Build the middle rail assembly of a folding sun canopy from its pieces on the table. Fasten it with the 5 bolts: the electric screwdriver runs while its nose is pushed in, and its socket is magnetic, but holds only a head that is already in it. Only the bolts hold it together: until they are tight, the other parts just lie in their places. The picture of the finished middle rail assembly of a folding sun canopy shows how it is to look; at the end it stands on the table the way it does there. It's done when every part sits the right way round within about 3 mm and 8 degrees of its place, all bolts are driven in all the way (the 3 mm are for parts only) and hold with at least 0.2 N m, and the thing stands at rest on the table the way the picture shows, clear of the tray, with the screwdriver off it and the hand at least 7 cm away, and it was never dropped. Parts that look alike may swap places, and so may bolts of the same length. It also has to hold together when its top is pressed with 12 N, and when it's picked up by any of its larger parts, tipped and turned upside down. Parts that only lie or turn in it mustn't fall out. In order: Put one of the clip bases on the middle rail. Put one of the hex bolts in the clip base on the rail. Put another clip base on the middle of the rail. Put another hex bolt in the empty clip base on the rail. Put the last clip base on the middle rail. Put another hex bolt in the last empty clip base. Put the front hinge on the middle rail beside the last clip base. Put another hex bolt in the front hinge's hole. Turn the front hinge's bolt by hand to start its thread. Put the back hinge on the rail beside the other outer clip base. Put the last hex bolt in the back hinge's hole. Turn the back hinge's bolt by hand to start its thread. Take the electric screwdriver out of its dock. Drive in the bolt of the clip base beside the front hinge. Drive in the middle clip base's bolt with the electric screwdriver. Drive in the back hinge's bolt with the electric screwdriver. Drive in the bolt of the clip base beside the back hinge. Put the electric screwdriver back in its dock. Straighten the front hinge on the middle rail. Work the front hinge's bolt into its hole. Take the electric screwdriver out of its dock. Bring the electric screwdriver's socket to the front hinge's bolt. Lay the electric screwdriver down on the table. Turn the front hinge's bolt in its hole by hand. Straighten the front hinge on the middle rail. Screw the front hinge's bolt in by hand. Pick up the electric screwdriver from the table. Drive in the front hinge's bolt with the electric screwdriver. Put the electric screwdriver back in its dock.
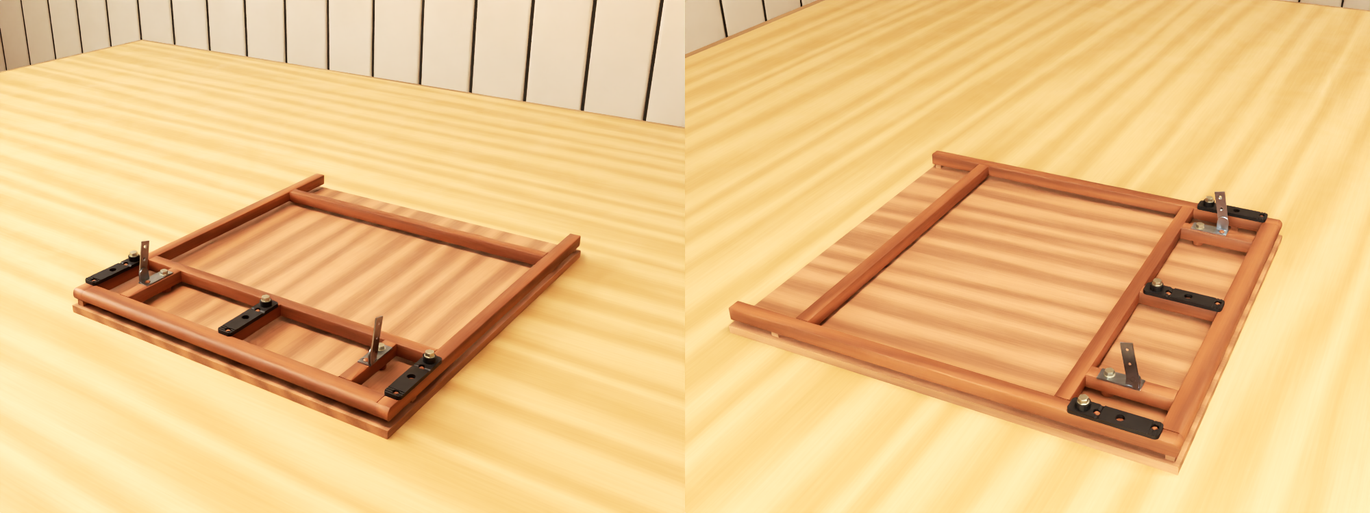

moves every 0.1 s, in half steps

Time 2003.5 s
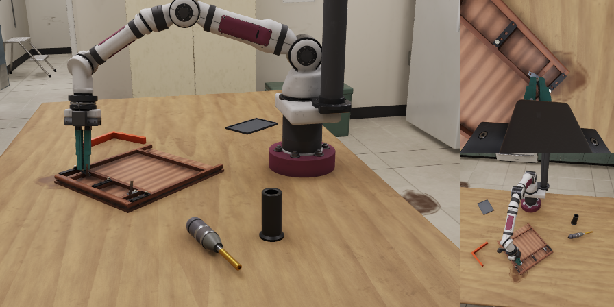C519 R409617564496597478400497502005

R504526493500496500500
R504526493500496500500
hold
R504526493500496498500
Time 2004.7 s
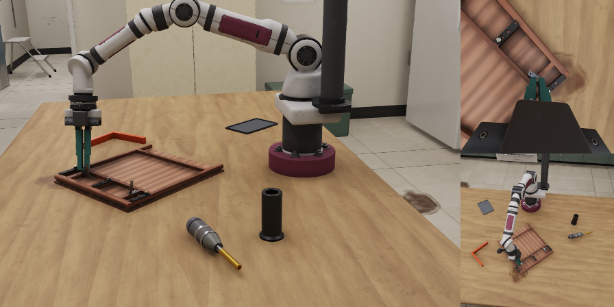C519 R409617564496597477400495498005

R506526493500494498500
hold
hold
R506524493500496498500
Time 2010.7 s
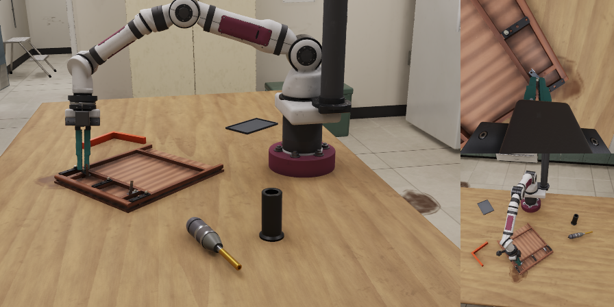C519 R409617564496597477403491480005

R505510497501506496500
R505510497500524492500
R505510497498536489500
R505510497500526492500
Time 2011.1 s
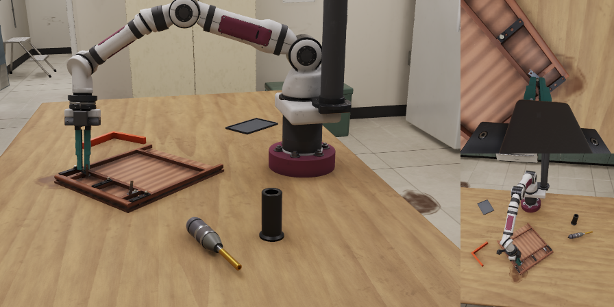C519 R409617564496597477400494494005

hold
R505510497
hold
hold
R505510497498500498490
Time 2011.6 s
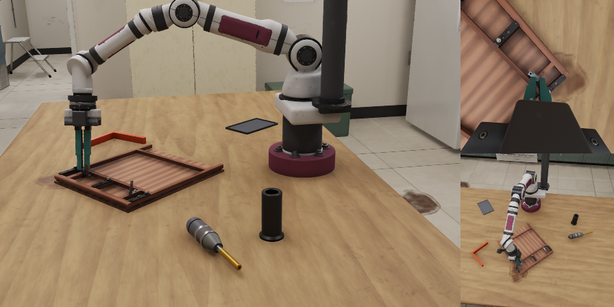C519 R409617564496597478400495498005

hold
R505510497500500498500
hold
R505512497
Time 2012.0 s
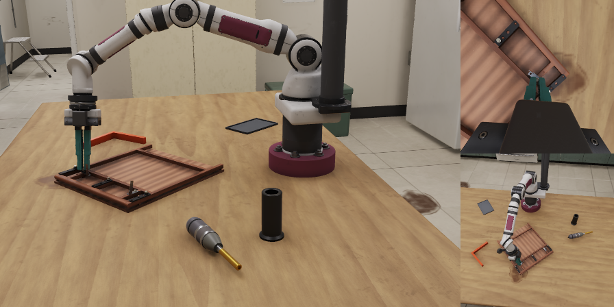C519 R409617564496597478400495498005

R505514497
R505516495
R505520495
R503522495
R503524495
R503526495
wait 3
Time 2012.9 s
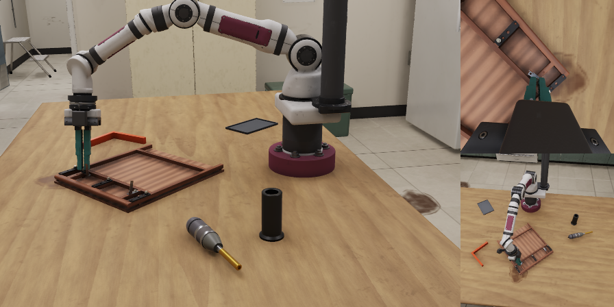C519 R409617564496597477400496498005

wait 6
R505526495500498498500
R505526495500496500500
hold
R505526495500496498500
hold
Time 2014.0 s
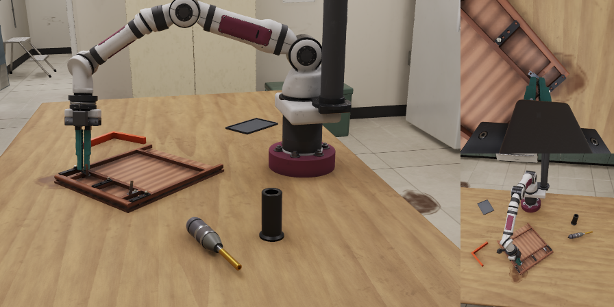C519 R409617564496597477400495497005

R505526495500496498500
hold
R506526493502496498500
hold
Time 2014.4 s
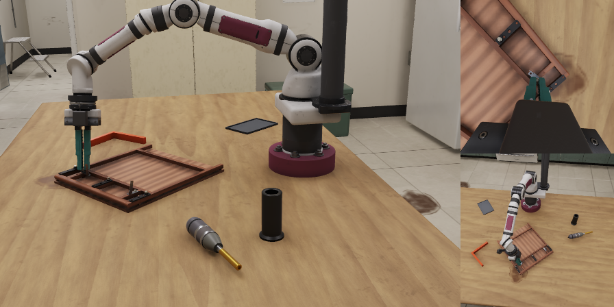C519 R409617564496597477400495496005

R505526495500496498500
hold
R505526495500496500500
hold
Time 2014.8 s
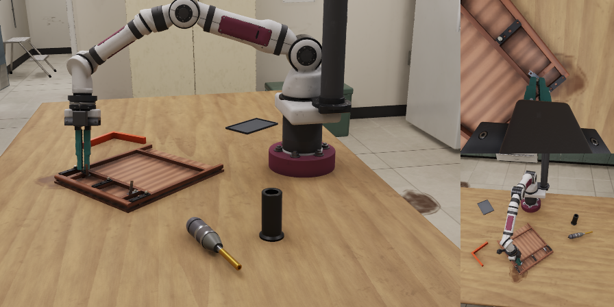C519 R409617564496597477400494494005

R506526493500496498500
R506526493500496498500
hold
R506526493500496498500
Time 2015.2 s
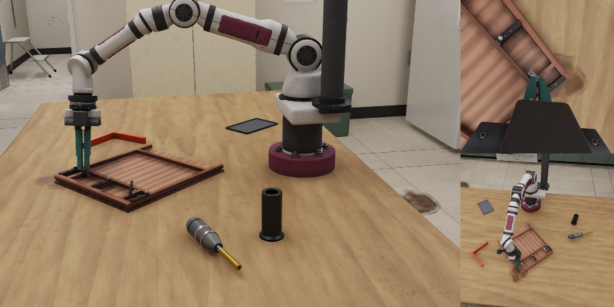C519 R409617564496597477400494493005

R506526493500494498500
hold
hold
R505526495500496498500
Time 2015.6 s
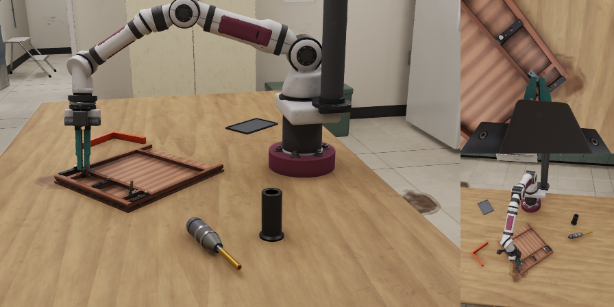C519 R409617564496597477401494491005

hold
R505526495500496500500
R505526495502496500500
R505526495502494498500
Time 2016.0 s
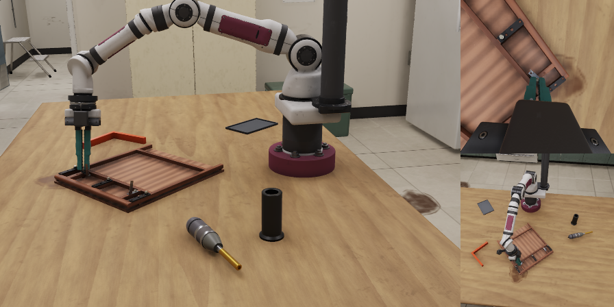C519 R409617564495597477401493490005

hold
R505526495500496498500
R505526495500496500500
hold
